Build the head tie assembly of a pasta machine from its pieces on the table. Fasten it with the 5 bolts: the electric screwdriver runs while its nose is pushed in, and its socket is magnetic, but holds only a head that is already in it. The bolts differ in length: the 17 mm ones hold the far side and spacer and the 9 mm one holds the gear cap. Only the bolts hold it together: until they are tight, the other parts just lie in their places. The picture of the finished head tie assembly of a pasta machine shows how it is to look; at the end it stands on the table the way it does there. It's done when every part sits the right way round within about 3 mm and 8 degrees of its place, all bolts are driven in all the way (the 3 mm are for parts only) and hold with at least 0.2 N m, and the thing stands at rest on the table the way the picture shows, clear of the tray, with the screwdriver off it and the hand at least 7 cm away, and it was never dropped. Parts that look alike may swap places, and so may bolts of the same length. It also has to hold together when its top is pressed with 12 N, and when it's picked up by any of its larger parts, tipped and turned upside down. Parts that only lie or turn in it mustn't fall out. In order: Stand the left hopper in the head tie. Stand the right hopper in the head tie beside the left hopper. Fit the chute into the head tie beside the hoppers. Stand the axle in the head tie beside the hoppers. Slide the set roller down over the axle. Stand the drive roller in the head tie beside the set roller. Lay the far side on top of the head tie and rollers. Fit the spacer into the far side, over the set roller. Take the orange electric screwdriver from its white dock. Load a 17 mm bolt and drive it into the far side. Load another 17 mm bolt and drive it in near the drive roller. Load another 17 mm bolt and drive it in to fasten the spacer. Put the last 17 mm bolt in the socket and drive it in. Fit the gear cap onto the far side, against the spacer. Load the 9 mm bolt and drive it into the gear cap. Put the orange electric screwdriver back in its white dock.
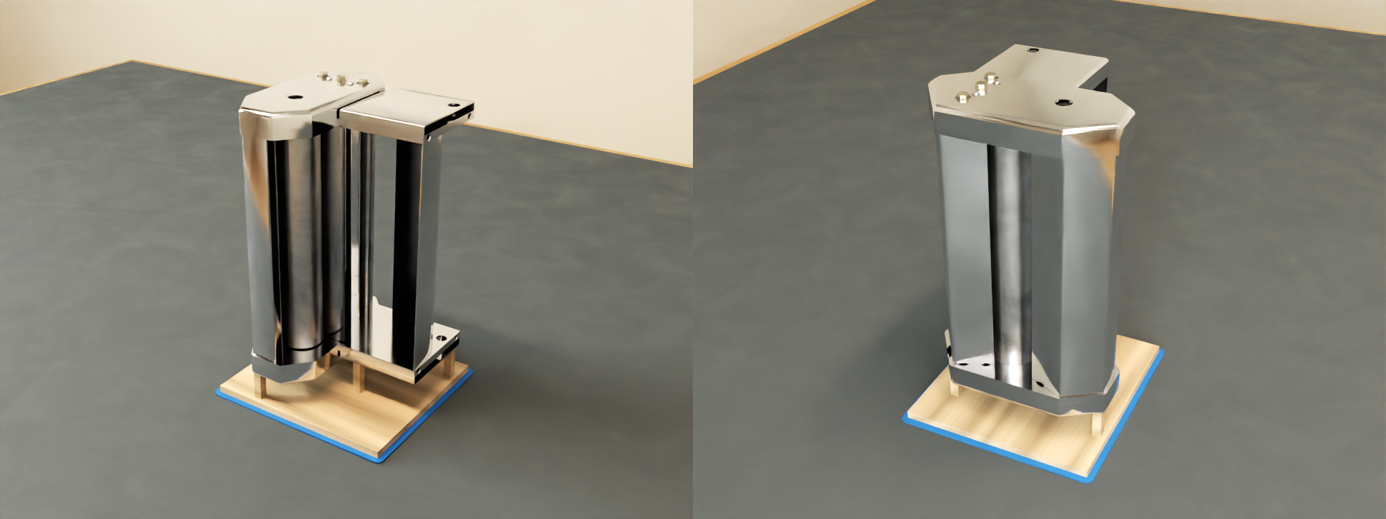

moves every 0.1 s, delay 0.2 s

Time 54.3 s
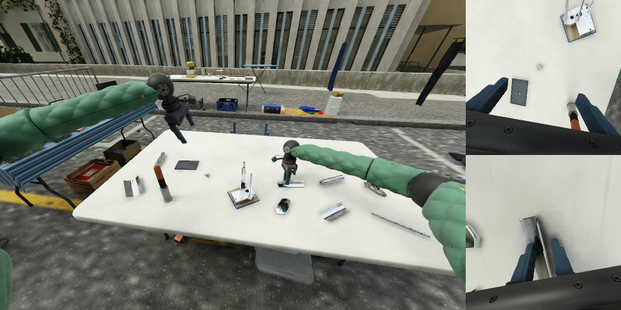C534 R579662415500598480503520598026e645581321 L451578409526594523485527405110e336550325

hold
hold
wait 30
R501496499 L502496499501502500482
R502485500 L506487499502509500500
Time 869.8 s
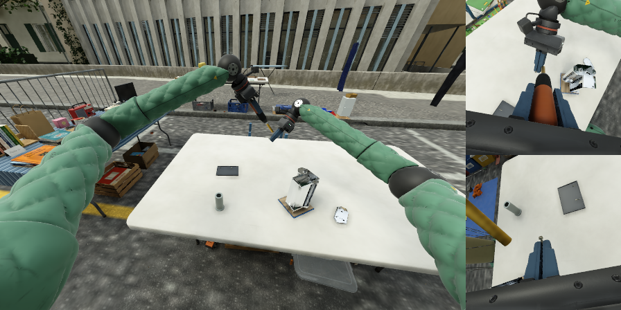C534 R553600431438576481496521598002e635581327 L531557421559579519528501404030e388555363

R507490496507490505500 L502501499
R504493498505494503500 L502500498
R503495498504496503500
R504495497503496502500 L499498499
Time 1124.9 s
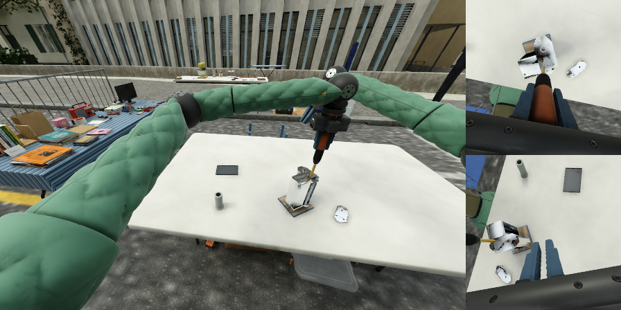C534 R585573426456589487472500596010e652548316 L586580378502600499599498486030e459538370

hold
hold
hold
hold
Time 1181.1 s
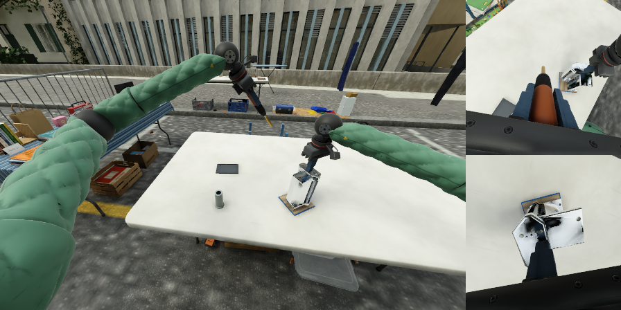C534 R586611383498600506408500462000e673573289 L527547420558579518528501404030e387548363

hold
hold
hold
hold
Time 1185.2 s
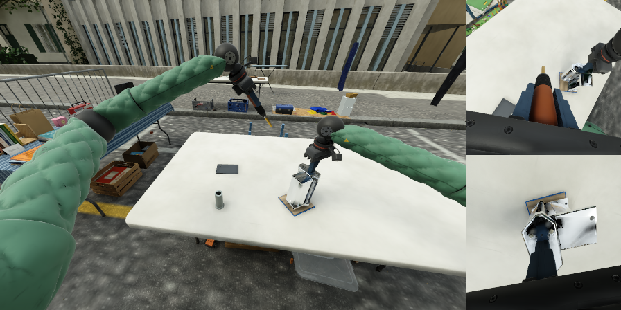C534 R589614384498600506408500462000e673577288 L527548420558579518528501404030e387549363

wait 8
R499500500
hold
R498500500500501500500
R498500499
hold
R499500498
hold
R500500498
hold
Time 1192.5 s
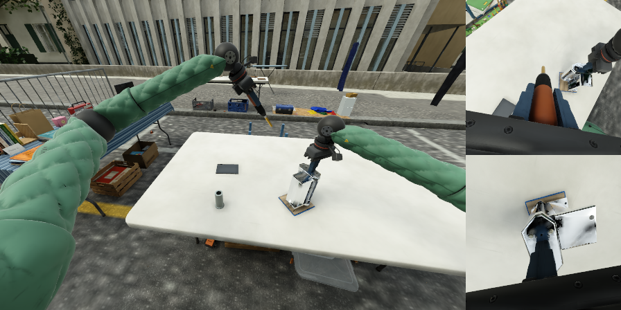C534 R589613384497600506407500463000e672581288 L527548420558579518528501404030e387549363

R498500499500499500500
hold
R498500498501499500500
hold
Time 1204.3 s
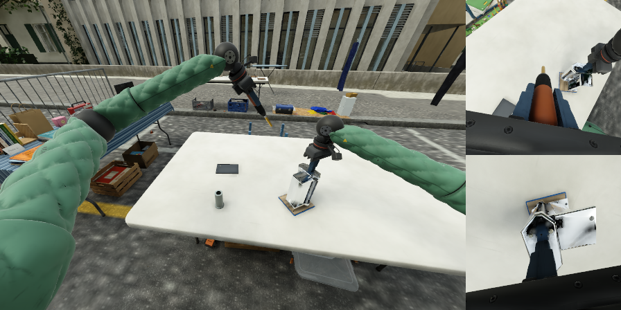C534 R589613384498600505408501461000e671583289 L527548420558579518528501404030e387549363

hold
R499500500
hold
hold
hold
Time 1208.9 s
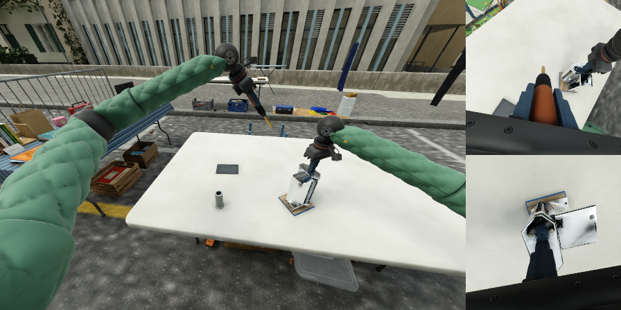C534 R589613384498600505407500463000e671585289 L527548420558579518528501404030e387549363

R498500498500499500500
hold
R499500498500499500500
hold
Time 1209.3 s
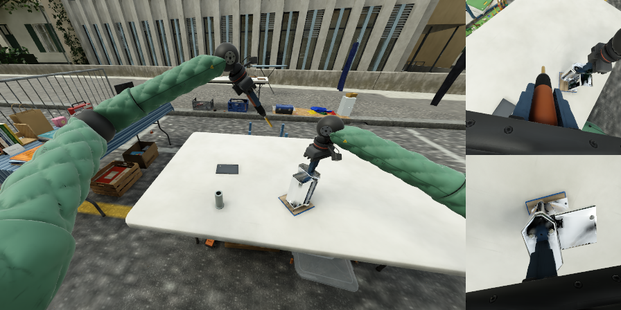C534 R589613384498600505408500462000e671585289 L527548420558579518528501404030e387549363

R500500498500499500500
R500500499
hold
R499501500500501500500
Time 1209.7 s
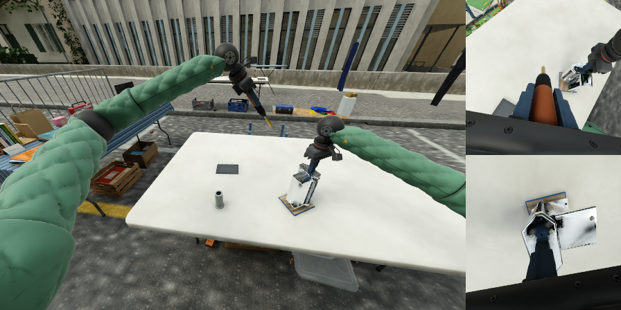C534 R589613384498600505408500461000e671584288 L527548420558579518528501404030e387549363

hold
R498500500
R498500499
hold
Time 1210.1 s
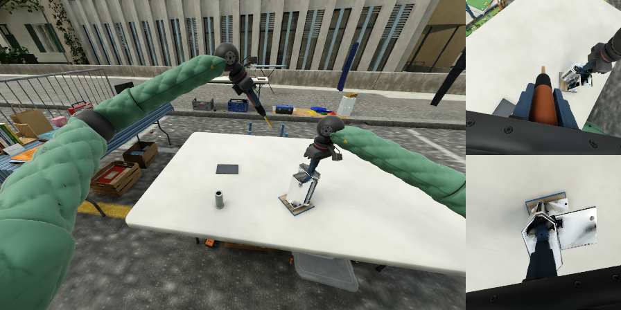C534 R589613384498600505408500461000e671585289 L527548420558579518528501404030e387549363

R499500499
hold
hold
hold
hold
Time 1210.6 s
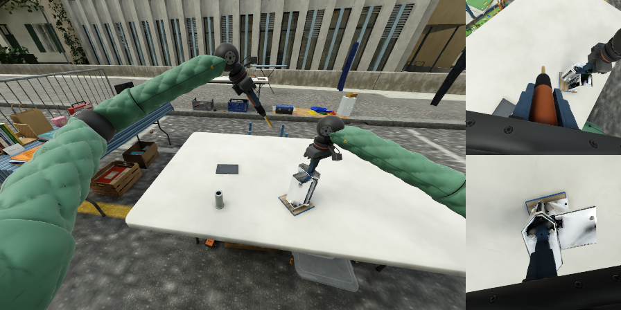C534 R589613384498600505408500461000e671585289 L527548420558579518528501404030e387549363

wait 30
R499501500500501500500
hold
R498500499501501500500
hold
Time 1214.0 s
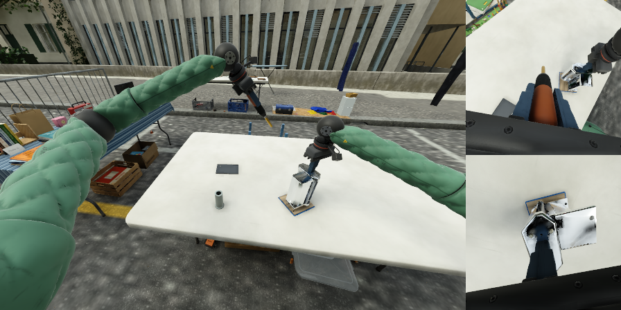C534 R589613384498600505408500462000e671585289 L527548420558579518528501404030e387549363

R498500498
R499500498
hold
R500500498500499500500
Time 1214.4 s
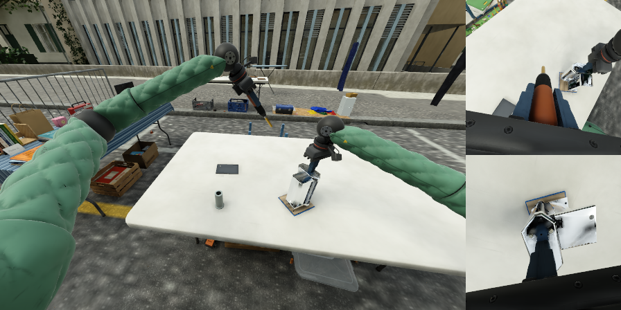C534 R589613384498600506407500462000e671585288 L527548420558579518528501404030e387549363

hold
R500500499
R499500500500499500500
hold
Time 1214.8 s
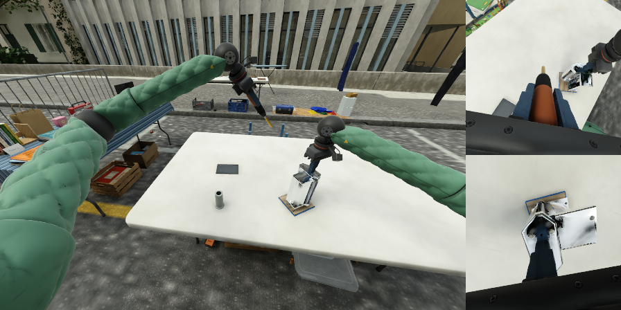C534 R589613384498600506408500462000e671585288 L527548420558579518528501404030e387549363

R498500500500499500500
hold
R498500499
R498500499500501499500
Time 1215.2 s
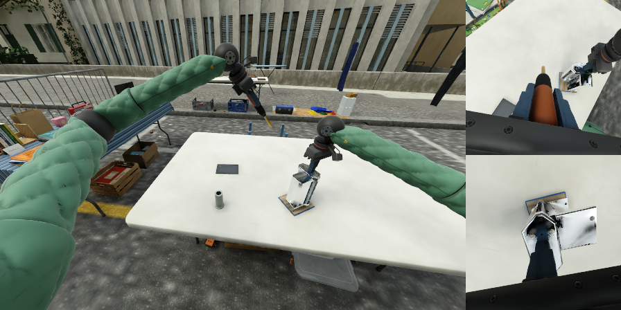C534 R589613384497600506408500460000e671585288 L527548420558579518528501404030e387549363

hold
R499500498
hold
hold
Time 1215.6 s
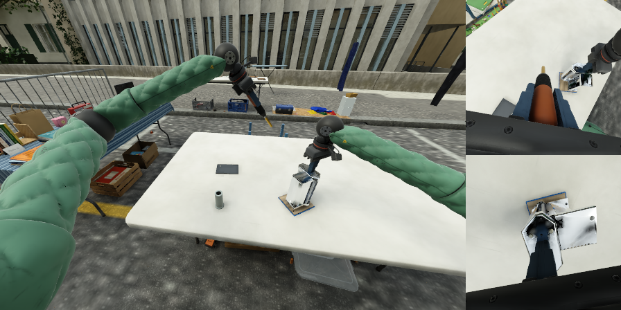C534 R589613384498600505408501461000e671584289 L527548420558579518528501404030e387549363

R499500499
hold
hold
hold
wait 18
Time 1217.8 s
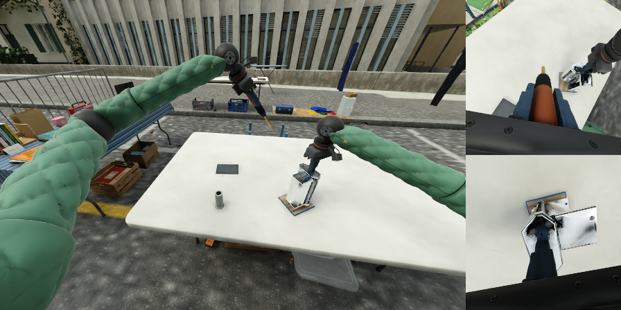C534 R589613384498600505408500461000e671584288 L527548420558579518528501404030e387549363

hold
hold
hold
hold
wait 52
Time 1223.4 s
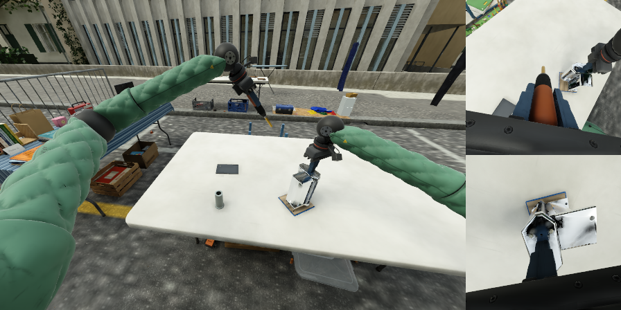C534 R589613384498600505408500461000e671584288 L527548420558579518528501404030e387549363

hold
hold
hold
hold
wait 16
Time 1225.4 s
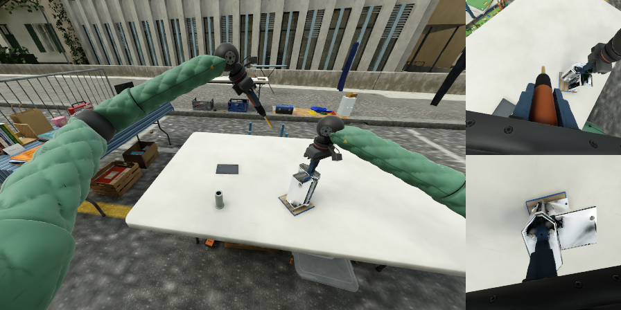C534 R589613384498600505408500461000e671584288 L527548420558579518528501404030e387549363

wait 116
R497498498
R494495497
R489492494
R483493491
R479496489
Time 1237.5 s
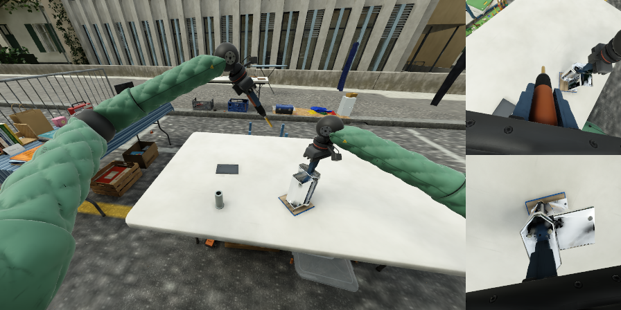C534 R588613384498600505408500461000e671584289 L527548420558579518528501404030e387549363

R479498490
R478499490
R477499491e493495513
R480500492e495490511
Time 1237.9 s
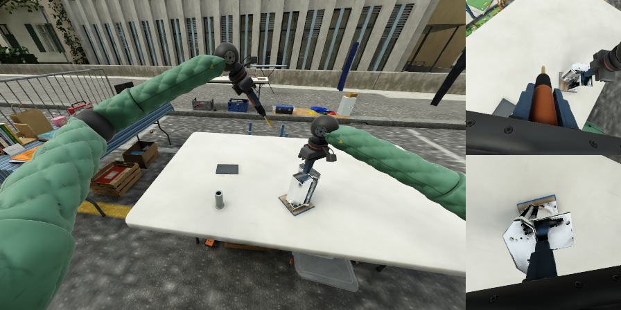C534 R580612380498600506408501461000e669585291 L527548420558579518528501404030e387549363

R487503494
R494506496
R498504498
hold
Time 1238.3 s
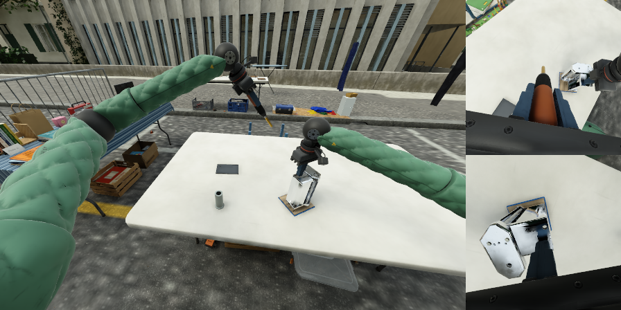C534 R572613377498600506408501461000e668583294 L527548420559579518528501404030e387549363

hold
hold
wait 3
R499499499
hold
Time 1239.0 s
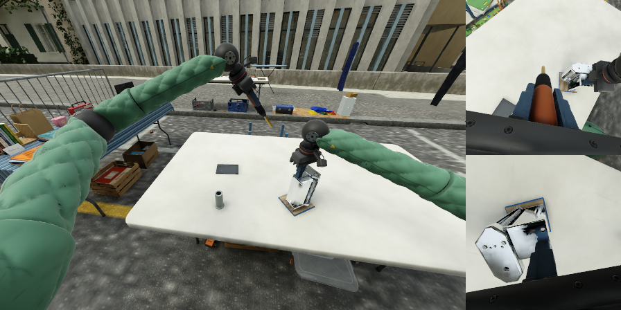C534 R572614377498600505408500461000e667583294 L527548420558579518528501404030e387549363

R499500499
R499501499
R499501499
R499501499
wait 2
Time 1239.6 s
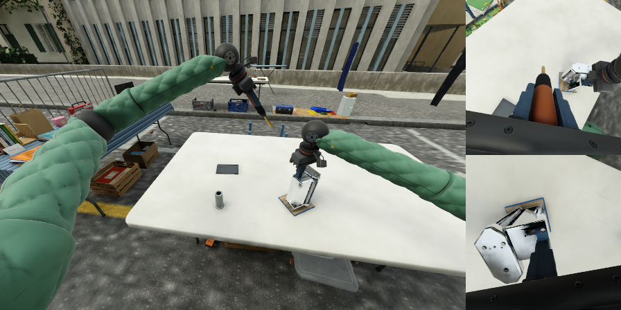C534 R572615377498600506408500461000e667584294 L527548420558579518528501404030e387549363

hold
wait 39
R500500499
R503497501
R508495502
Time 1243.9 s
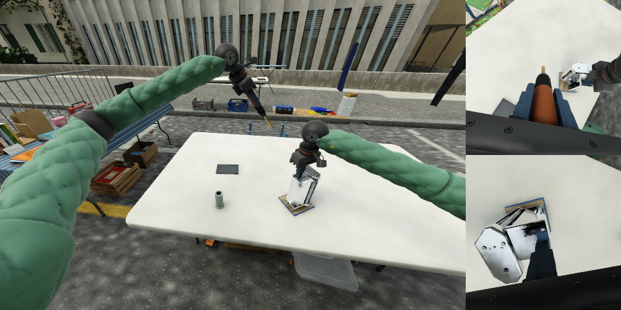C534 R572615377498600505408500461000e667584294 L527548420558579518528501404030e387549363

R512495504
R514496506
R512499505
R508501502
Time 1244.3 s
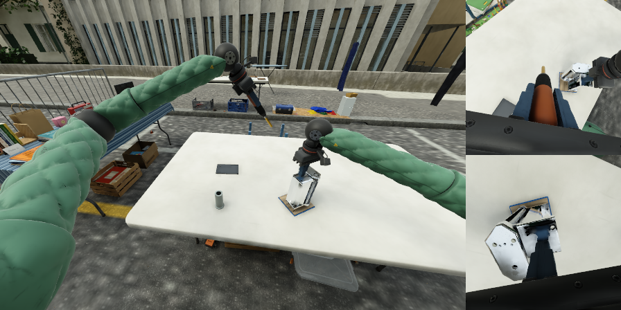C534 R576614379498600505408500461000e669583293 L527548420558579518528501404030e387549363

R504501501
hold
R499498499
hold
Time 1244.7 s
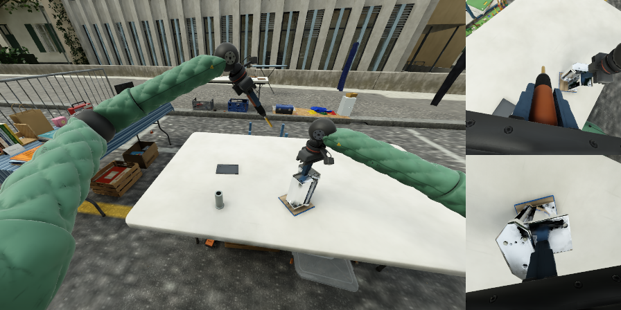C534 R580615380498600505408500461000e670582291 L527548420558579518528501404030e387549363

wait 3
R499499499
hold
R499500499
R499501499
R499501499
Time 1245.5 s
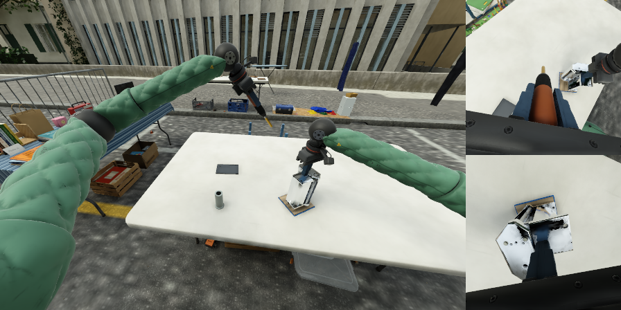C534 R580615380498600505408500461000e670582291 L527548420558579518528501404030e387549363

R499501499
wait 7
Re496508504
hold
hold
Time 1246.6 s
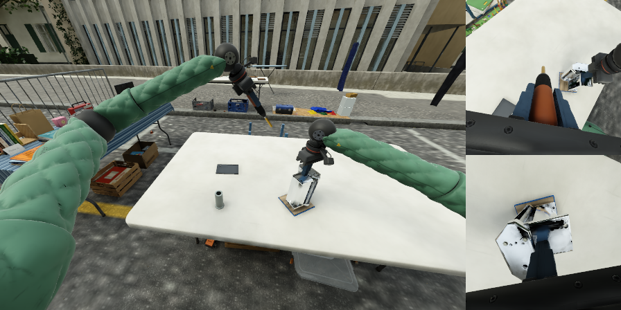C534 R580615380498600505408500461000e670582291 L527548420558579518528501404030e387549363

hold
hold
hold
hold
hold
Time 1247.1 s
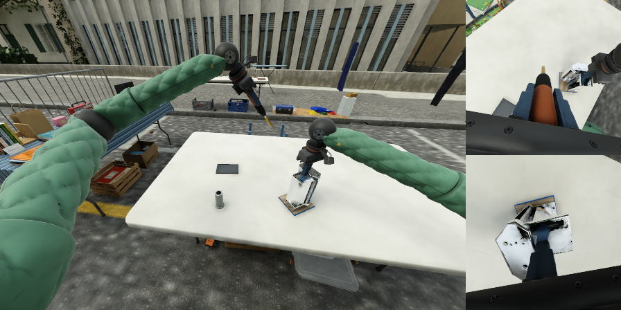C534 R580614380498600505408500461000e670583291 L527548420558579518528501404030e387549363

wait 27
R499500499
R500496500
R502490500
R508490502
R513496505
R512500505
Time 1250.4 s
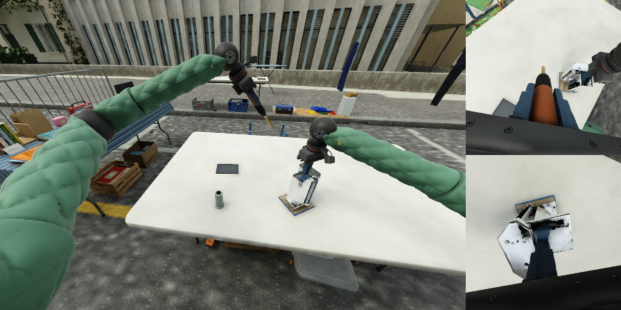C534 R580613380498600505408500461000e670582291 L527548420558579518528501404030e387548363

R508502503
R504501501
hold
hold
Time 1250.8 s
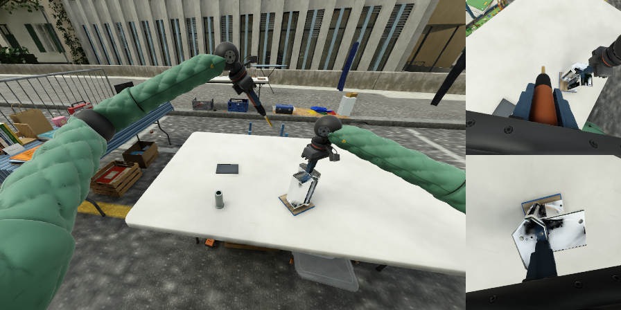C534 R586613382498600505408500461000e671582289 L527548420558579518528501404030e387548363

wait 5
R499499499
R499500499
hold
hold
R499501499
hold
hold
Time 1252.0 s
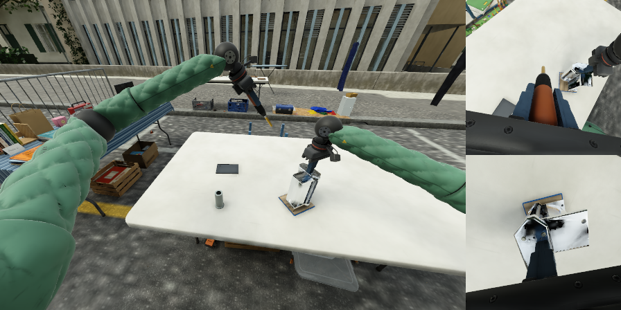C534 R586613383498600506408500461000e671582289 L527548420558579518528501404030e387549363

R499500499
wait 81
R504499502
R508498505
R506498504
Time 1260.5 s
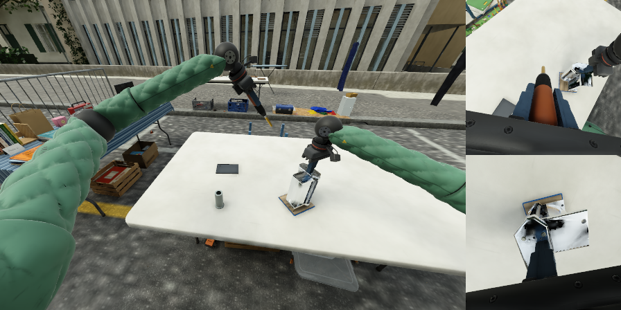C534 R586613383498600505408500461000e671582289 L527548420558579518528501404030e387549363

hold
hold
R499498499
hold
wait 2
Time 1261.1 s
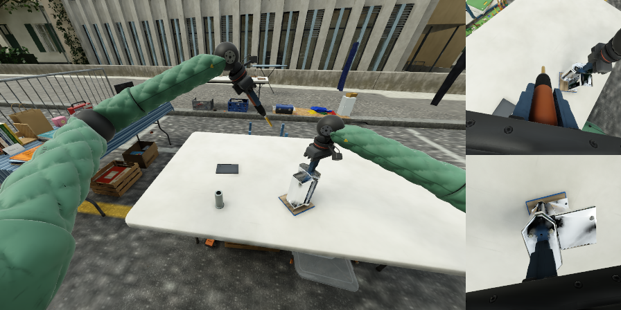C534 R589613384498600506408500461000e672581288 L527548420558579518528501404030e387549363

hold
hold
R499499499
R499500499
R499501499
hold
hold
hold
hold
R499500499
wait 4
Re495508504
hold
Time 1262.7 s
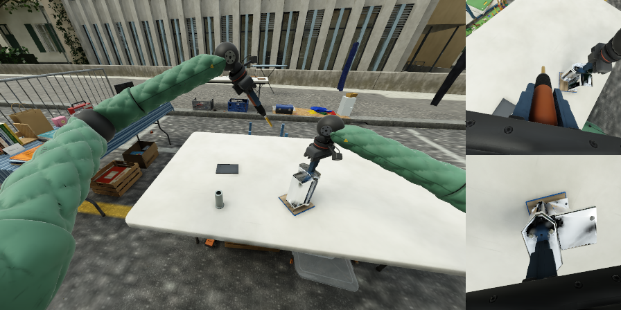C534 R589613384498600505408500461000e672581288 L527548420558579518528501404030e387549363

hold
hold
hold
hold
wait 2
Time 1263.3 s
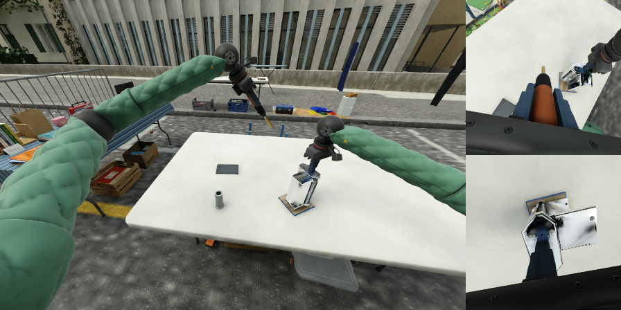C534 R589613384498600505408500461000e671583288 L527548420558579518528501404030e387549363

hold
hold
hold
hold
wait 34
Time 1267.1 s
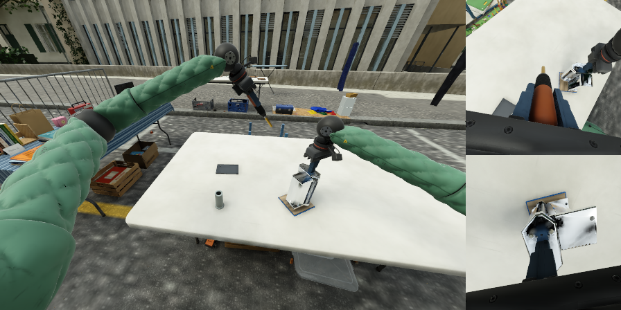C534 R589613384498600505408500461000e671583288 L527548420558579518528501404030e387549363

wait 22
R499500500
hold
hold
R499500501
hold
R500500501
hold
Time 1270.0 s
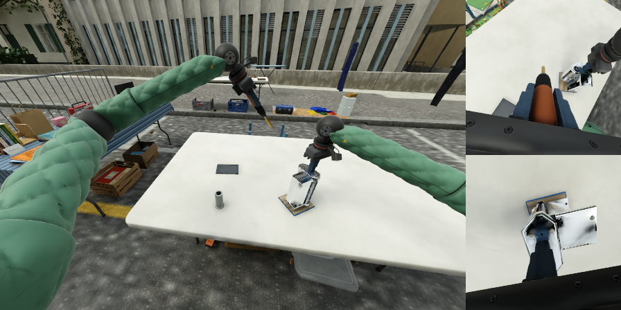C534 R589613385498600505408500461000e671583289 L527548420558579518528501404030e387549363

hold
hold
hold
hold
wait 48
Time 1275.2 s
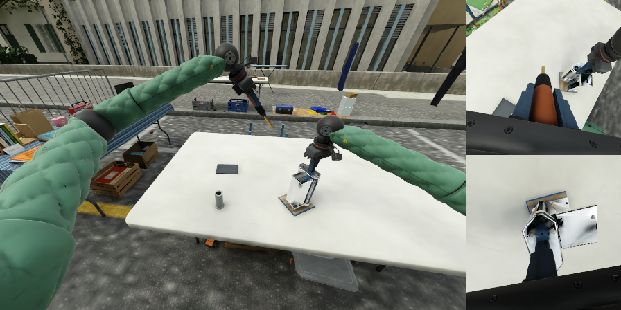C534 R589613385498600505408500461000e671583289 L527548420558579518528501404030e387549363

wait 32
R499499499
R499494500
R498489501500500500524
R496489503
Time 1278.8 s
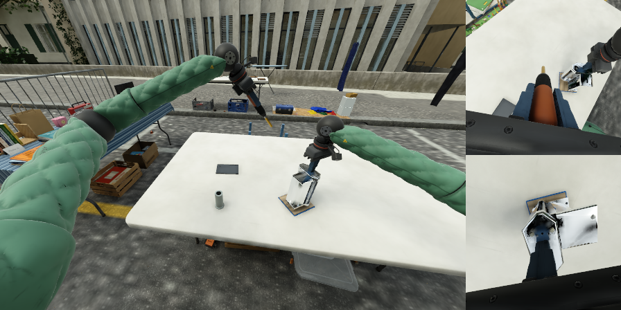C534 R589613385498600505408500461000e671583289 L527548420558579518528501404030e387549363

R495494505500500500540
R495497506500500500525
R495497507501500500529
R495497508
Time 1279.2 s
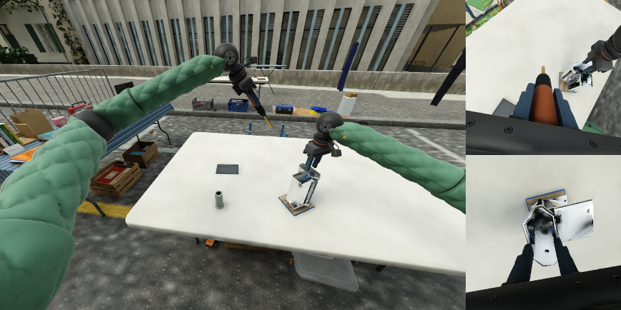C534 R588610387498600505408500461043e670582291 L527548420558579518528501404030e386549363

R495497508500501500514
R495497508
R495498508
R496502506
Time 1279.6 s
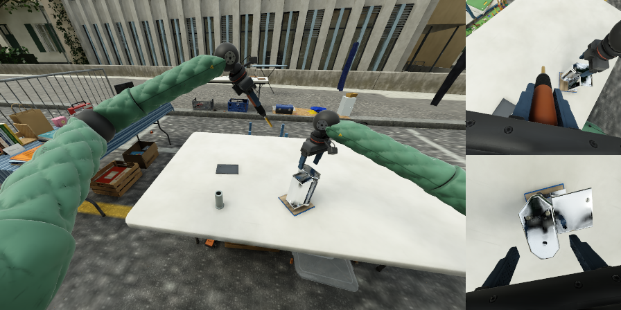C534 R586610390498600505408500462084e668582294 L527548420558579518528501404030e387549363

R498505503
R499504500
R499500499
hold
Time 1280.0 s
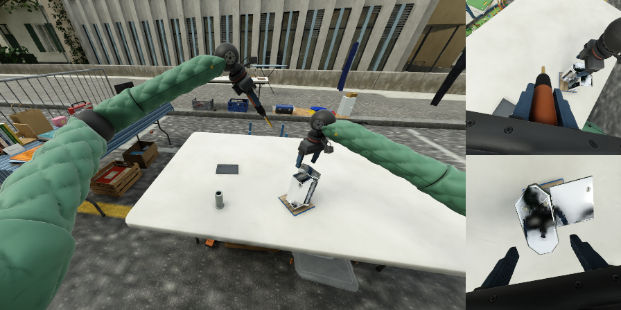C534 R585611393498600505408500462084e666583296 L527548420558579518528501404030e387549363

hold
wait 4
R499499499
R499507499
R500517499
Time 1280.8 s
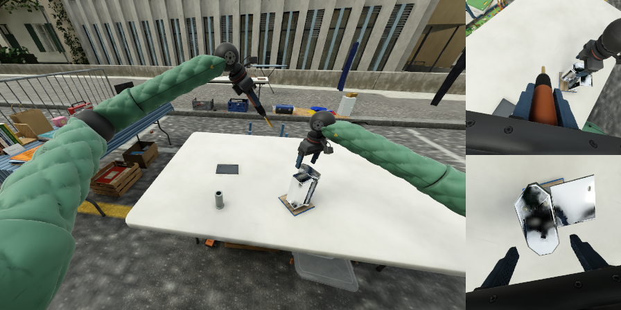C534 R585612393498600506408500462084e666583296 L527548420558579518528501404030e387549363

R500523500
R500523500
R499520499
R499516499
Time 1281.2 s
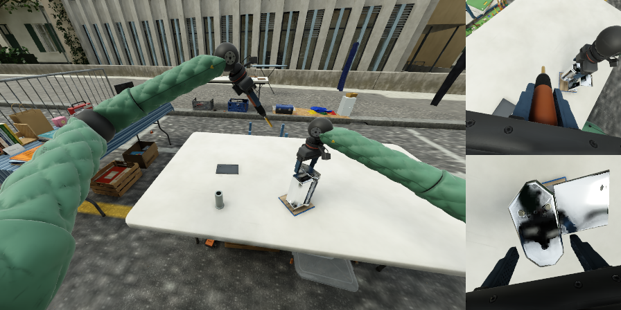C534 R586620394498600505408500462084e666586295 L527548420558579518528501404030e387549363

R498512499
R498509499
R498506499
R499504499
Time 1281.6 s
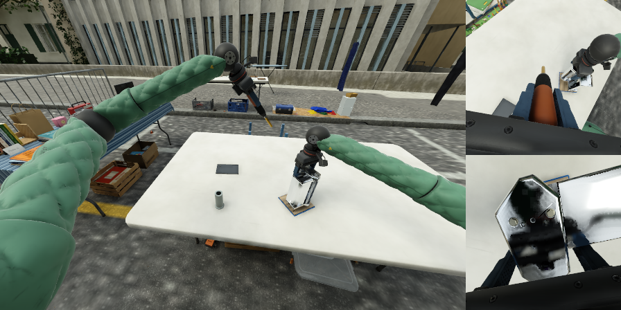C534 R586628393498600505408500462084e666589294 L527548420558579518528501404030e387549363

R499501499
hold
hold
hold
